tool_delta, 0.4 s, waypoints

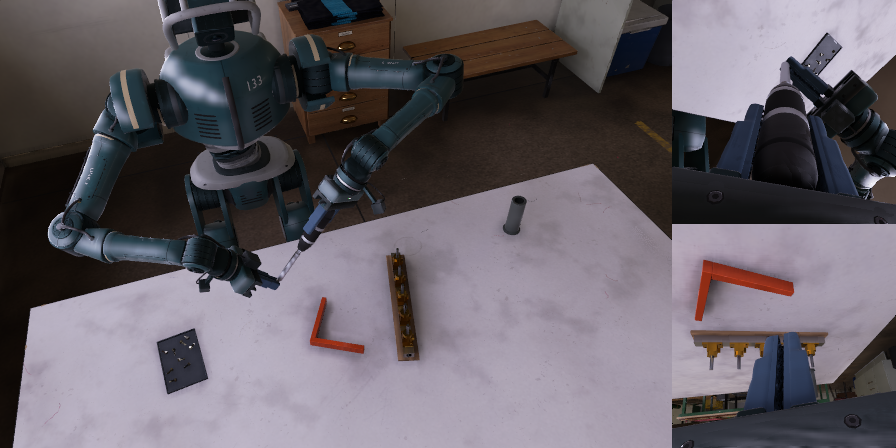R -198 967 745, 60 77 22, -41 6 91, 3. L -90 835 795, -59 77 -23, -49 -58 -65, 33. Base. Camera 1123, -4 72 69, 100 5 0

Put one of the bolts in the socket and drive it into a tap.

R489500498500500500497 L500500499500500500467 B500500500
